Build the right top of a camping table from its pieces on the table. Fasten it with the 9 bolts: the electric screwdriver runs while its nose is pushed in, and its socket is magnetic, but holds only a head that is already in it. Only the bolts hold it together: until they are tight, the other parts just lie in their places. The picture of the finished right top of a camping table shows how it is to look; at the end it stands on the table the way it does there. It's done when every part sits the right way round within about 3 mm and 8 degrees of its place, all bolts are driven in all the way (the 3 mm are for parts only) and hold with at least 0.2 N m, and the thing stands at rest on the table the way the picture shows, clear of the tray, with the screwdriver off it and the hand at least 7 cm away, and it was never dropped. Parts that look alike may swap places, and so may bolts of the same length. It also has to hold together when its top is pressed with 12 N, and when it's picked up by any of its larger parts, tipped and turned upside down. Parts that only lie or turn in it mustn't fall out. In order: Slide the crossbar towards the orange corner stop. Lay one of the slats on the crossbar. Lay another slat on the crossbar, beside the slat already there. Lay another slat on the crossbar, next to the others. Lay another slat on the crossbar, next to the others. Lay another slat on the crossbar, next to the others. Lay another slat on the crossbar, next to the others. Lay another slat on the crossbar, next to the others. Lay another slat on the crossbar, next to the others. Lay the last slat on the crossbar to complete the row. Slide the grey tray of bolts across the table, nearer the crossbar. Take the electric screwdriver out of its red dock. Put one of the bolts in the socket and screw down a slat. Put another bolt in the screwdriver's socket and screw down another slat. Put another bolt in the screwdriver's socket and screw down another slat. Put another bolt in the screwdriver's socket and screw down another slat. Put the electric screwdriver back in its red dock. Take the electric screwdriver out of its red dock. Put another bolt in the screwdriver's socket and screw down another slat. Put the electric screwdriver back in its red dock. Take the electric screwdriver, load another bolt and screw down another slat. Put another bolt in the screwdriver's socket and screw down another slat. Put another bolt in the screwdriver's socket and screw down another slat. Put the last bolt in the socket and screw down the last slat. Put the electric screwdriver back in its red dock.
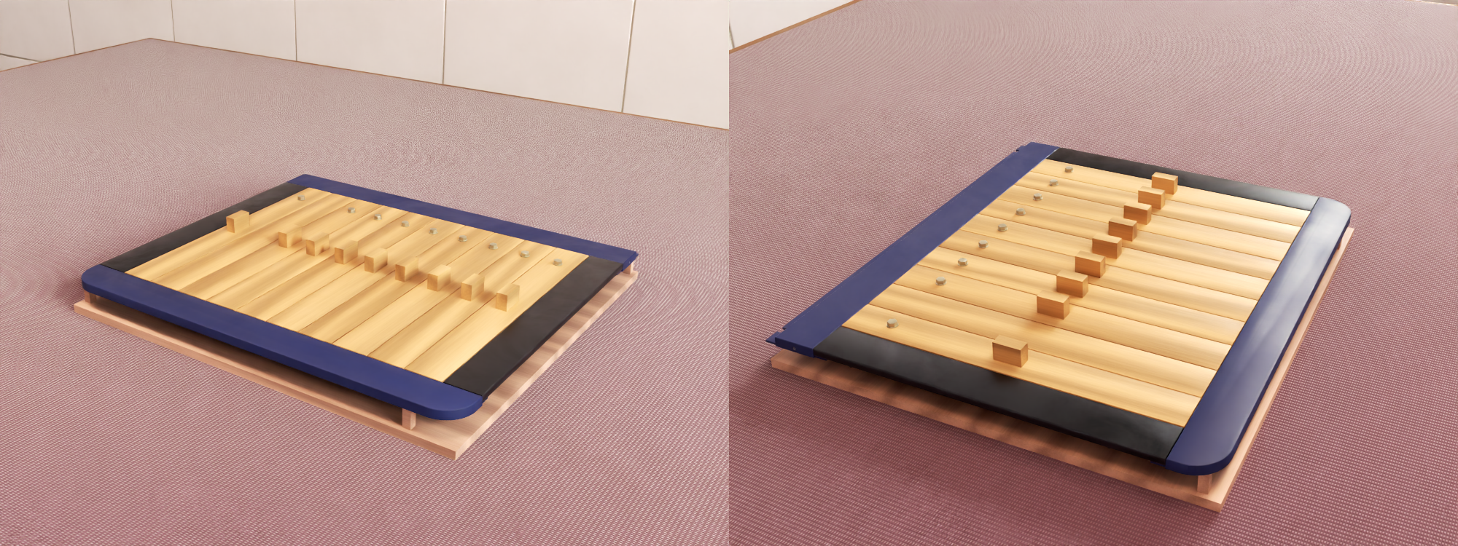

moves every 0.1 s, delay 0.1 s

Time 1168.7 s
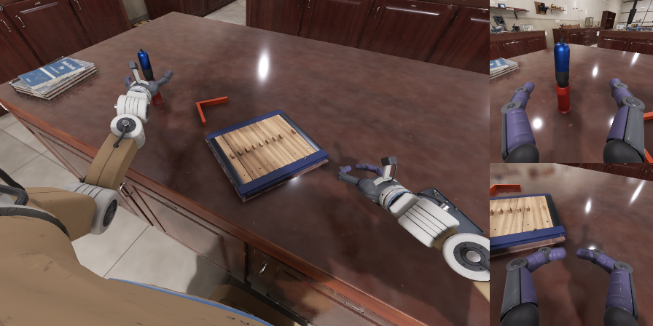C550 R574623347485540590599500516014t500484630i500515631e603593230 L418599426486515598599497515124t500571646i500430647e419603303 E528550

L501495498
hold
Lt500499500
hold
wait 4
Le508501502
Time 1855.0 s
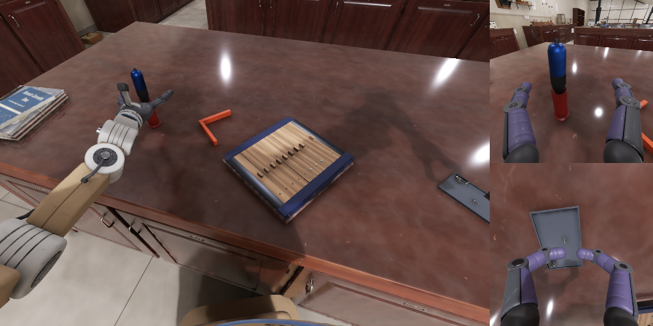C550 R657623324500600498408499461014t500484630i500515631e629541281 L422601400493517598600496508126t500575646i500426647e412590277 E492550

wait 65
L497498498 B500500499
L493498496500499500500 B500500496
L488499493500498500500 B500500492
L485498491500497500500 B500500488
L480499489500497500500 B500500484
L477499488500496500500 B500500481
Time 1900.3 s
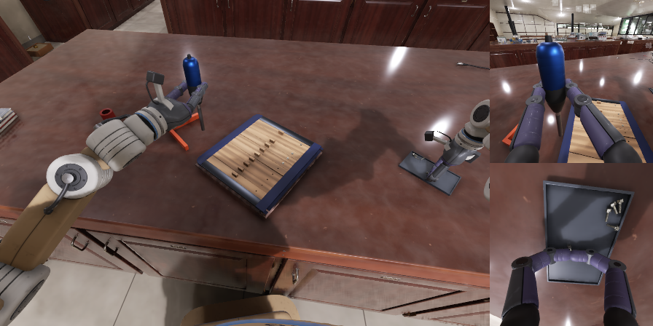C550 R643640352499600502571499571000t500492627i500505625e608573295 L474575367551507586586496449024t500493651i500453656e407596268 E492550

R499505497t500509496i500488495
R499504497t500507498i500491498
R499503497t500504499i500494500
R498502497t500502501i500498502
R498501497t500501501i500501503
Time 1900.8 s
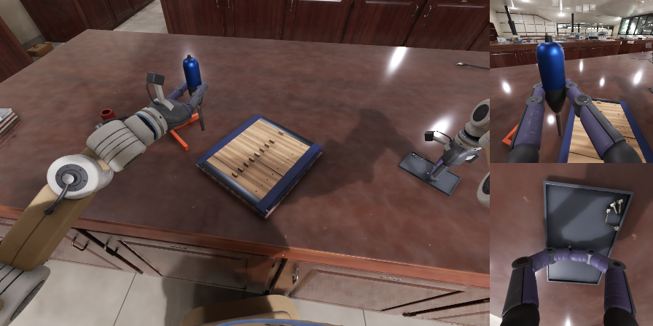C550 R643640351499600502571499571000t500492627i500505626e607575294 L474575367551507586586496449024t500493651i500453656e406596268 E492550

R498501497i500500502
Rt500502500i500499501
R498501498i500498501
Rt500503499i500497500 Li499573483
R499500497i500496500 Li499573483
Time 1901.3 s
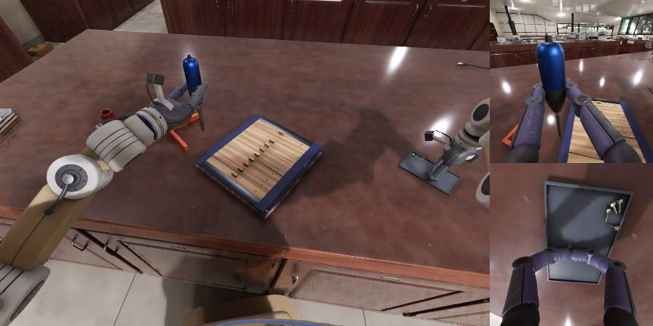C550 R643640351499600502571499571000t500492628i500505626e607575294 L474575367551507586586496449024t500493651i500453656e406596268 E492550

Rt500504499 Li499573483
Rt500504498i500495499 Li499573483
R498500498t500505498i500494499 Lt501446452i499573483
Rt500506497i500493497 Lt501447453i499573483
Ri500492497 Lt501446452i499573483
Rt500507496i500491496 Lt501447453i499573483
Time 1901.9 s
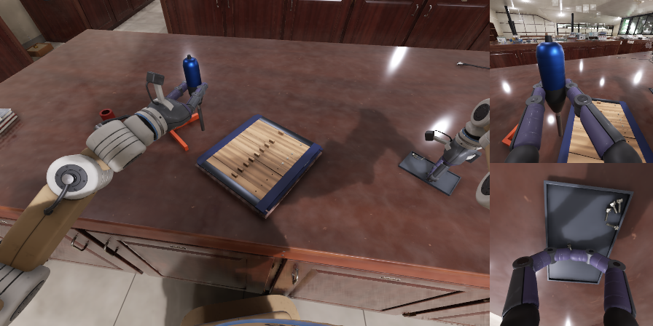C550 R643640351499600502571499571000t500492628i500505627e607575294 L474575366551507586586496449024t500494651i500453656e406596268 E492550

R498499498 Lt501446452i499573483
Rt500508496i500490496 Lt501447453i499573483
Rt500509495i500489495 Lt501446452i499573483
Ri500488494 Lt501447453i499573483
Rt500510494i500487493 Lt501446452i499573483
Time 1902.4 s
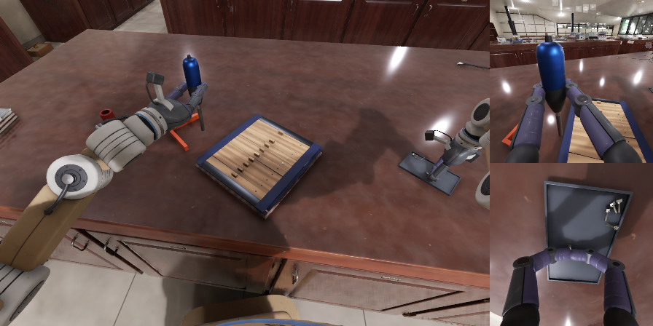C550 R643639351499600502571499571000t500493629i500505627e607575294 L474575366551507586586496449024t500493651i500453656e406596268 E492550

Lt501447453i499573483
R498499498t500511493i500486492 Lt501446452i499573483
Ri500485491 Lt501447453i499573483
Rt500512492i500484490 Lt501446452i499573483
Lt501447453i499573483
R499498497t500513491i500483489 Lt501446452i499573483
Ri500482488 Lt501447453i499573483
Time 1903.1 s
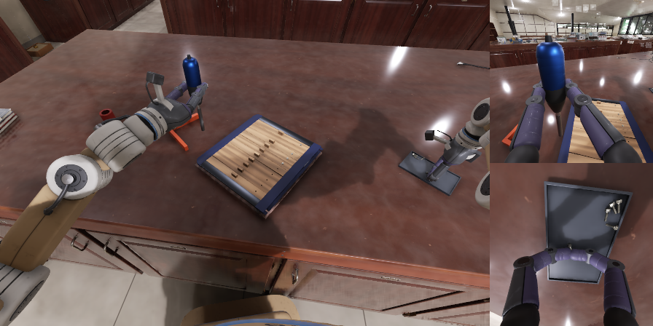C550 R643639351499600502571499571000t500493629i500505628e607575294 L474575366551507586586496449024t500493651i500453656e406596268 E492550

Rt500514490 Lt501446452i499573483
Ri500481487 Lt501447453i499573483
Rt500514490i500480486 Lt501446452i499573483
R498498498t500514490i500479485 Lt501447453i499573483
R498497498i500478484 Lt501446452i499573483
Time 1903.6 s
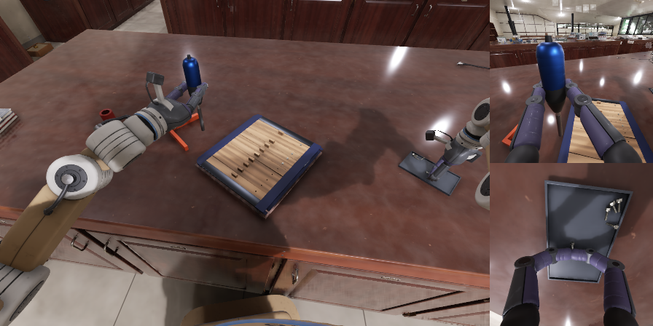C550 R643639351499600502571499571000t500494628i500505628e607575294 L474575366551507586586496449024t500493651i500453656e406596268 E492550

R498496498t500514490 Lt501447453i499573483
R499494498i500479484 Lt501446452i499573483
R499493498i500478484 Lt501447453i499573483
R499492498t500515489i500478483 Lt501446452i499573483
R498499498 Lt501447453i499573483
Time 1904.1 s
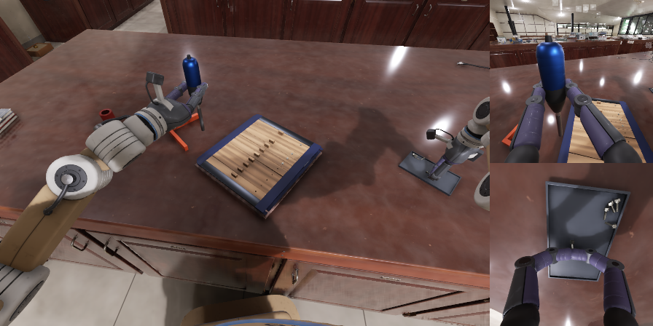C550 R643638351499600502571499571000t500495628i500505629e607576293 L473575366551507586586496449024t500493651i500453656e406596267 E492550

Lt501446452i499573483
Lt501447453i499573483
Ri500477483 Lt501446452i499573483
Lt501447453i499573483
Lt501446452i499573483
R499496497 Lt501447453i499573483
R499494497 Lt501446452i499573483
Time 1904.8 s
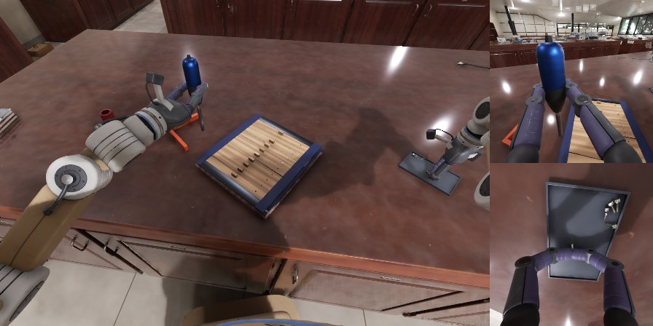C550 R643638351499600502571499571000t500495628i500505629e607576293 L473575366551507586586496449024t500493651i500453656e406596267 E492550

R498493498 Lt501447453i499573483
R498493498 Lt501446452i499573483
R498493498 Lt501447453i499573483
Lt501446452i499573483
R498496498 Lt501447453i499573483
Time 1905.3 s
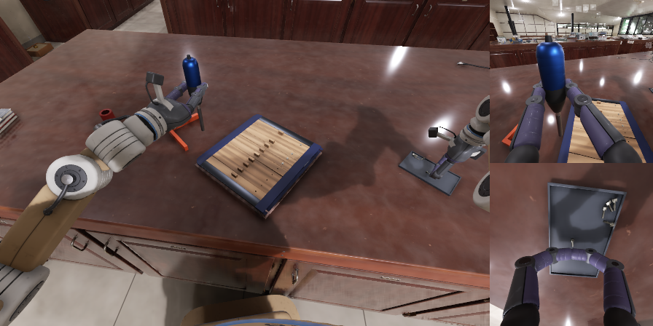C550 R643636351499600502571499571000t500495628i500505629e606576293 L473575366551507586586496449024t500493651i500453656e406596267 E492550

Lt501446452i499573483
Lt501447453i499573483
Lt501446452i499573483
Lt501447453i499573483
Lt501446452i499573483
Lt501447453i499573483
Lt501446452i499573483
Lt501447453i499573483
Lt501446452i499573483
Lt501447453i499573483
Lt501446452i499573483
Lt501447453i499573483
Lt501446452i499573483
Lt501447453i499573483
Rt500515489 Lt501446452i499573483
Rt500510493i500483488 Lt501447453i499573483
Rt500500498i500497496 Lt501446452i499573483
Rt500491501i500508501 Lt501447453i499573483
Rt500491502i500510502 Lt501446452i499573483
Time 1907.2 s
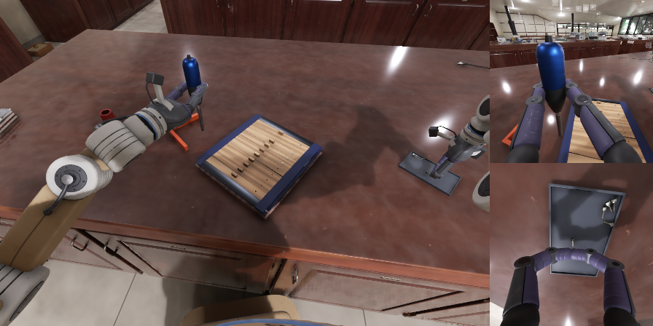C550 R642635351499600502571499571000t500491629i500506628e606576293 L473575366551507586586496449024t500493651i500453656e406596267 E492550

Lt501447453i499573483
Rt500497500 Lt501446452i499573483
Rt500499500 Lt501447453i499573483
Lt501446452i499573483
Lt501447453i499573483
Lt501446452i499573483
Lt501447453i499573483
Lt501446452i499573483
Lt501447453i499573483
Lt501446452i499573483
Lt501447453i499573483
Lt501446452i499573483
Lt501447453i499573483
Lt501446452i499573483
Lt501447453i499573483
Lt501446452i499573483
Lt501447453i499573483
Lt501446452i499573483
Lt501447453i499573483
Lt501446452i499573483
Lt501447453i499573483
Lt501446452i499573483
Lt501447453i499573483
Lt501446452i499573483
Lt501447453i499573483
Lt501446452i499573483
Lt501447453i499573483
Lt501446452i499573483
Lt501447453i499573483
R498499500500497500500 Lt501446452i499573483
R497501502500495500500 Lt501447453i499573483
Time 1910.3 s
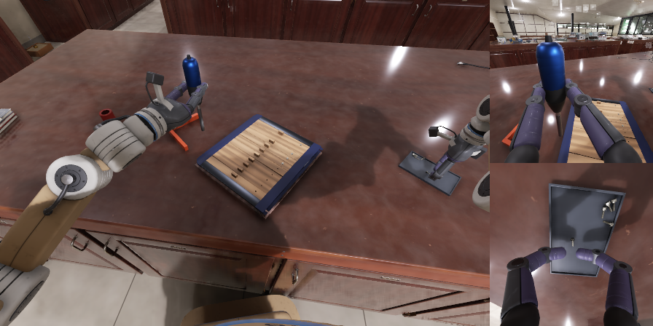C550 R642635351499600502571499571014t500484630i500514631e606576294 L473575366551507586586496449024t500493651i500453656e406596267 E492550

R496501503500494500500 Lt501446452i499573483
R496500502500495500500 Lt501447453i499573483
R497498500500497499500 Lt501446452i499573483
Lt501447453i499573483
Lt501446452i499573483
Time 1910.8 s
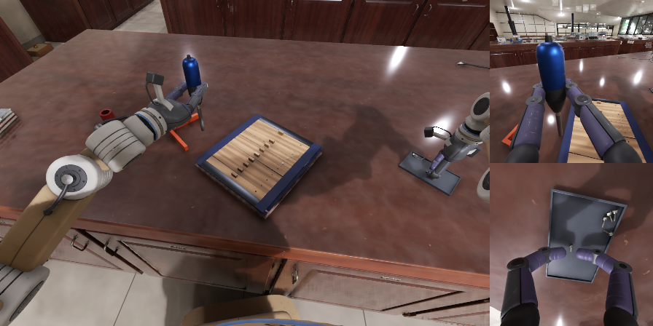C550 R642637353499600501565500576014t500484630i500514631e607573295 L473575366551507586586496449024t500493651i500453656e406596267 E492550

Lt501447453i499573483
Lt501446452i499573483
Lt501447453i499573483
Lt501446452i499573483
R498498498501500501500 Lt501447453i499573483
R498499498 Lt501446452i499573483
R499500498 Lt501447453i499573483
R499501498 Lt501446452i499573483
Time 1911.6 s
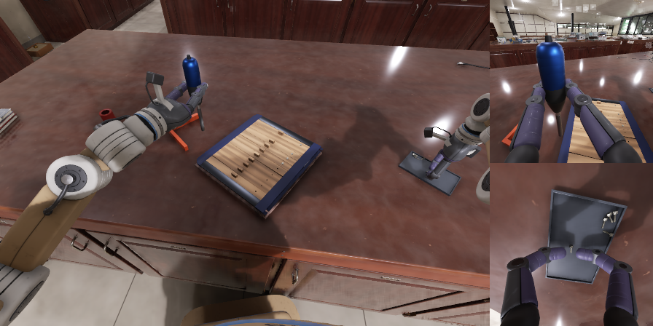C550 R641637353499600502565500576014t500484630i500514631e607574295 L473575366551507586586496449024t500493651i500453656e406596267 E492550

R499501498 Lt501447453i499573483
R498501497 Lt501446452i499573483
R498500497 Lt501447453i499573483
R498500498 Lt501446452i499573483
Lt501447453i499573483
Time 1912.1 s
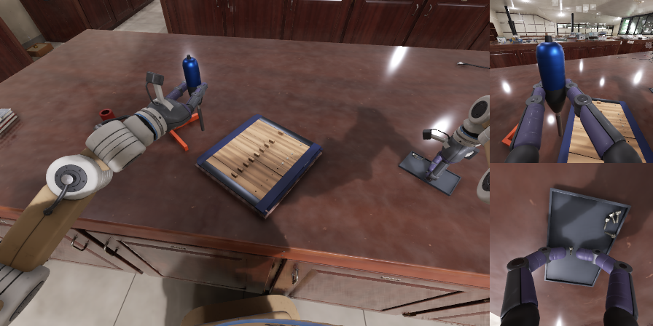C550 R641639353499600502565500576014t500484630i500514631e607573295 L473575366551507586586496449024t500493651i500453656e406596267 E492550

R499499497 Lt501446452i499573483
R498499497 Lt501447453i499573483
R498500497 Lt501446452i499573483
Lt501447453i499573483
R499498498i500501500 Lt501446452i499573483
Lt501447453i499573483
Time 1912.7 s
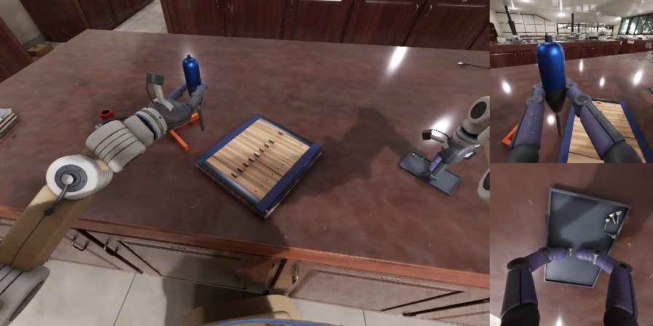C550 R642639353499600502565499576013t500485630i500515630e607573295 L474575366551507586586496449024t500493651i500453656e406596268 E492550

Lt501446452i499573483
Ri500501501 Lt501447453i499573483
Lt501446452i499573483
Lt501447453i499573483
Rt500499500 Lt501446452i499573483
Lt501447453i499573483
R498498497 Lt501446452i499573483
Lt501447453i499573483
R498500498 Lt501446452i499573483
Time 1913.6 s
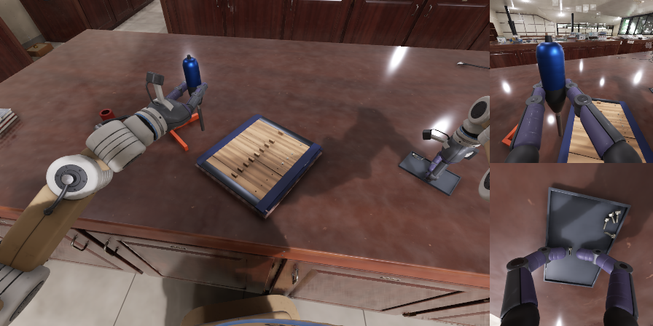C550 R642639353499600502565499576015t500484630i500515630e607573295 L474575366551507586586496449024t500493651i500453656e406596268 E492550

R498502498t500501500i500499500 Lt501447453i499573483
R498503497t500502499i500497499 Lt501446452i499573483
R498504497t500506498i500491496 Lt501447453i499573483
R498504497t500509496i500486493 Lt501446452i499573483
R498504498t500509496i500487493 Lt501447453i499573483
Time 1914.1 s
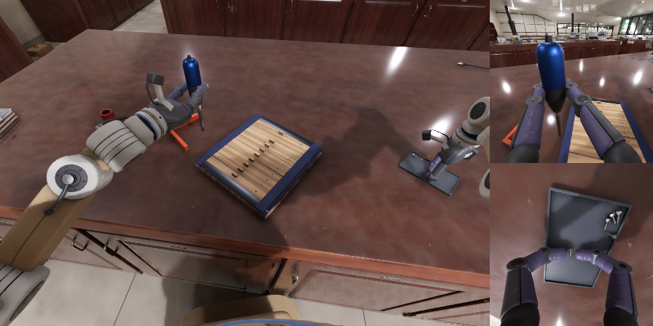C550 R642640353499600501565500576006t500487628i500509628e608572296 L474575367551507586586496449024t500493651i500453656e406596268 E492550

R499504499t500507498i500492497 Lt501446452i499573483
Rt500495505i500506506 Lt501447453i499573483
R498504498t500498503i500502504 Lt501446452i499573483
R498505498t500500502i500498501 Lt501447453i499573483
Ri500497499 Lt501446452i499573483
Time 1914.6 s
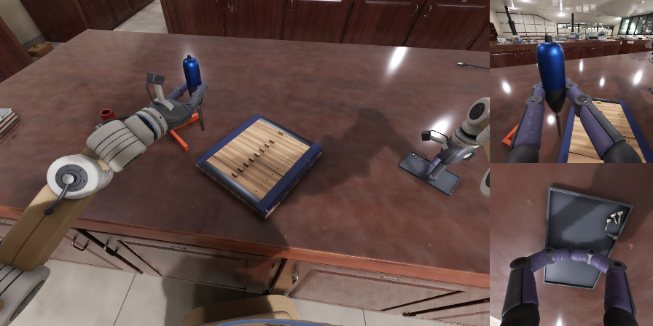C550 R642640353499600502565500576000t500490626i500506627e608572296 L474575367551507586586496449024t500493651i500453656e406596268 E492550

Rt500501502i500497500 Lt501447453i499573483
Rt500504500i500493497 Lt501446452i499573483
R498506498t500506499i500490495 Lt501447453i499573483
Ri500489495 Lt501446452i499573483
Rt500506499 Lt501447453i499573483
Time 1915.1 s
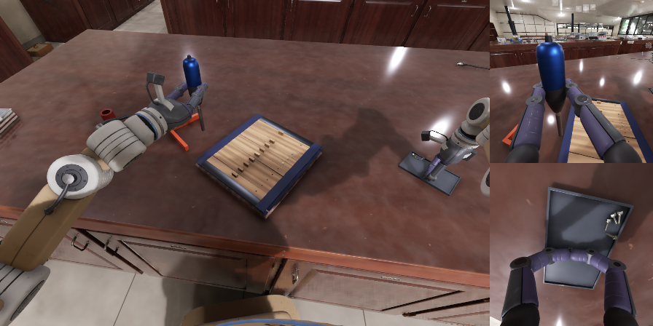C550 R642640353499600502565499576000t500491626i500505626e608571296 L474575367551507586586496449024t500493651i500453656e407596268 E492550

Lt501446452i499573483
Lt501447453i499573483
R498505497i500490495 Lt501446452i499573483
Lt501447453i499573483
Lt501446452i499573483
Lt501447453i499573483
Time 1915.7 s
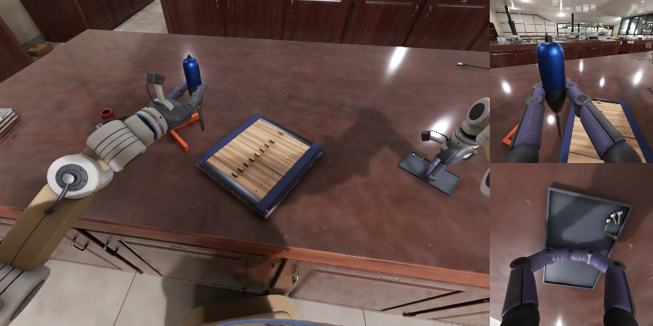C550 R642640353499600502565499576000t500491626i500505627e608572296 L474575367551507586586496449024t500493651i500453656e407596268 E492550

Lt501446452i499573483
Rt500508498i500488494e495506500 Lt501447453i499573483
Rt500512494i500482488 Lt501446452i499573483
R498503497t500513493i500481487 Lt501447453i499573483
R498502498t500513493i500480487 Lt501446452i499573483
R498501498 Lt501447453i499573483
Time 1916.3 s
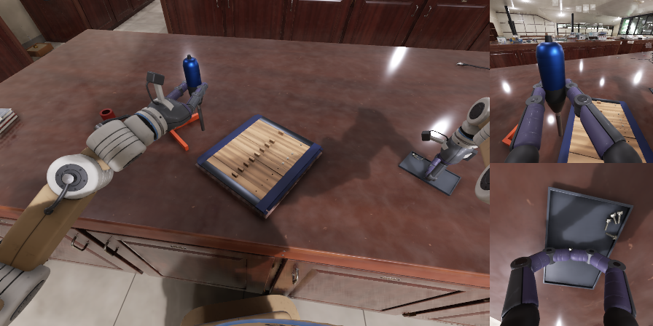C550 R642640353499600502565499576000t500491626i500505627e607573296 L474575367551507586586496449024t500493651i500453656e406596268 E492550

R498500497i500480486 Lt501446452i499573483
R498500497 Lt501447453i499573483
R498500497t500513492 Lt501446452i499573483
R498499497 Lt501447453i499573483
Rt500512493i500481487 Lt501446452i499573483
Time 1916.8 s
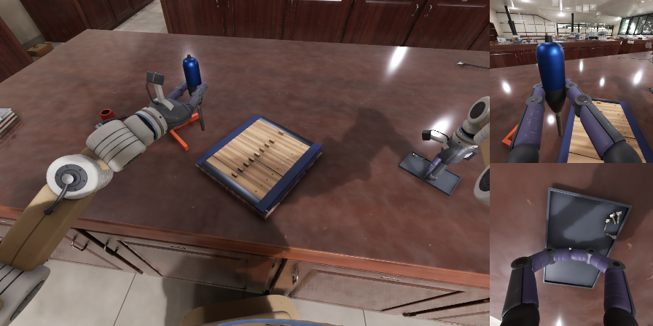C550 R642640353499600502565499576000t500492627i500505628e606574295 L474575366551507586586496449024t500493651i500453656e406596268 E492550

Rt500509495i500484489 Lt501447453i499573483
Rt500507497i500487492 Lt501446452i499573483
Rt500505498i500491494 Lt501447453i499573483
R498499498t500502499i500494497 Lt501446452i499573483
Rt500503499 Lt501447453i499573483
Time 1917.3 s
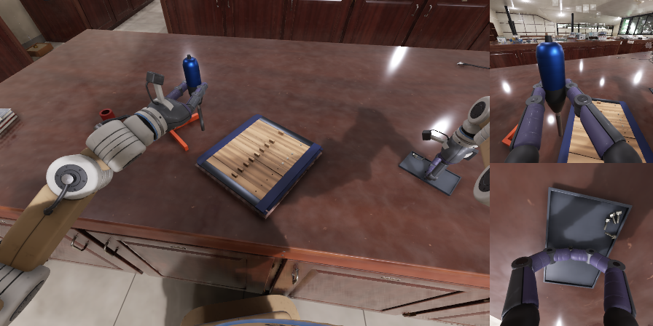C550 R642639353499600502565499576000t500492627i500505628e606574295 L474575366551507586586496449024t500493651i500453656e406596268 E492550

Ri500493496 Lt501446452i499573483
Rt500504498i500492495 Lt501447453i499573483
Rt500502499i500495497 Lt501446452i499573483
R498499497t500502500i500496498 Lt501447453i499573483
Rt500500501i500498500 Lt501446452i499573483
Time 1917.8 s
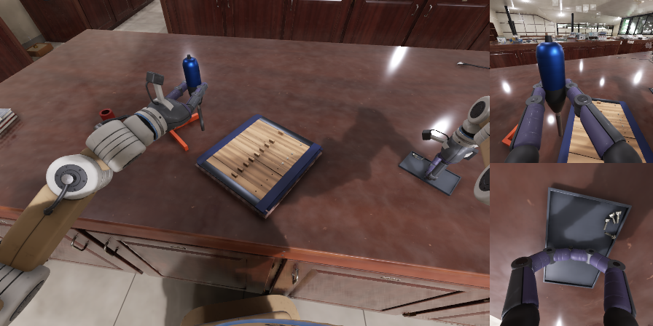C550 R642639353499600502565499576000t500491627i500505628e606574295 L474575366551507586586496449024t500493651i500453656e406596268 E492550

Ri500498499 Lt501447453i499573483
R498498498t500501499i500497498 Lt501446452i499573483
Rt500504499i500495498 Lt501447453i499573483
Ri500494497 Lt501446452i499573483
Ri500493497 Lt501447453i499573483
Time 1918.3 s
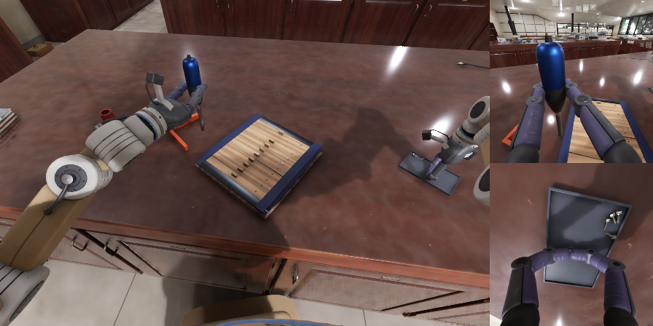C550 R642639353499600502565500576000t500491628i500505628e606574295 L474575366551507586586496449024t500493651i500453656e406596268 E492550

R498498498t500505498i500492496 Lt501446452i499573483
Rt500506497i500491495 Lt501447453i499573483
R498498498i500491494 Lt501446452i499573483
Rt500506496i500490493 Lt501447453i499573483
R498498497t500507496i500489493 Lt501446452i499573483
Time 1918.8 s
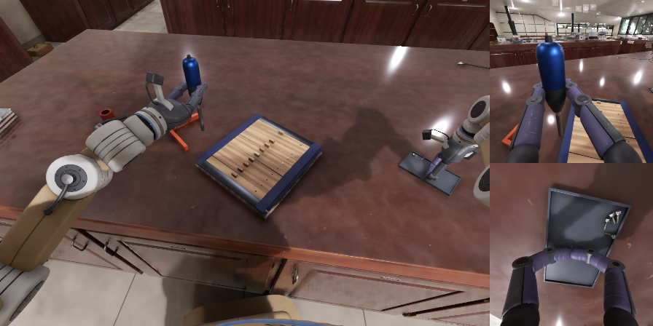C550 R642639353499600502565499576000t500492629i500505629e606574295 L474575366551507586586496449024t500493651i500453656e406596268 E492550

Rt500508496i500488493 Lt501447453i499573483
R498498498t500508496i500487492 Lt501446452i499573483
R498497498t500506497i500490494 Lt501447453i499573483
Rt500503498i500493496 Lt501446452i499573483
R498496498t500501499i500496497 Lt501447453i499573483
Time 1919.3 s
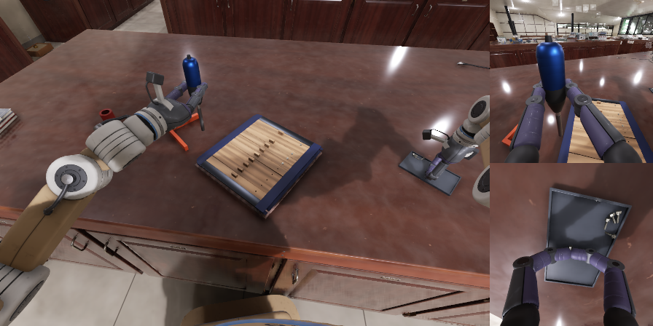C550 R641639353499600502565500576000t500492629i500505630e606574295 L474575366551507586586496449024t500493651i500453656e406596268 E492550

R498494498 Lt501446452i499573483
R498493498t500502499i500495497 Lt501447453i499573483
R499493498t500503499 Lt501446452i499573483
R499492498t500503498i500494496 Lt501447453i499573483
R499492498t500504498i500493496 Lt501446452i499573483
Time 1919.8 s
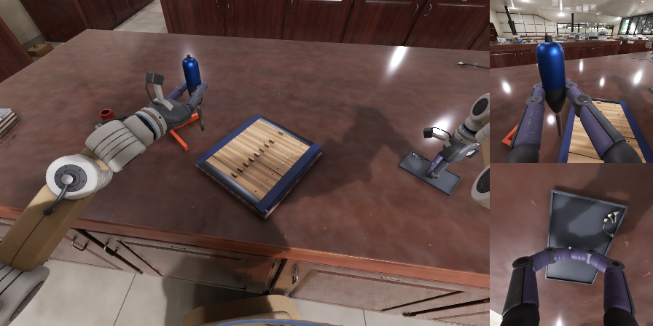C550 R642637353499600502565499576000t500492629i500505630e606575295 L473575366551507586586496449024t500493651i500453656e406596267 E492550

R498494498t500505497i500492495 Lt501447453i499573483
R498495498i500491494 Lt501446452i499573483
Rt500506497i500490494 Lt501447453i499573483
Rt500506496i500490493 Lt501446452i499573483
Rt500507496i500489493 Lt501447453i499573483
Ri500488492 Lt501446452i499573483
